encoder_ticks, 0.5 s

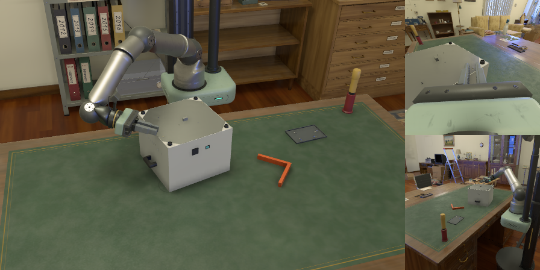R joints 49 57 8 61 66 97 55, 619 -280 221, 45 88 -19, 90 -44 8, 13. Torso joints 432. Base. Camera 1849 -495 1065, -78 25 -57, 29 96 2
2602,2696,2138,2745,2799,3148,2677,13,432,0,0,2048

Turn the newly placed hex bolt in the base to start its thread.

2608,2698,2139,2733,2797,3158,2686,13,432,0,0,2048
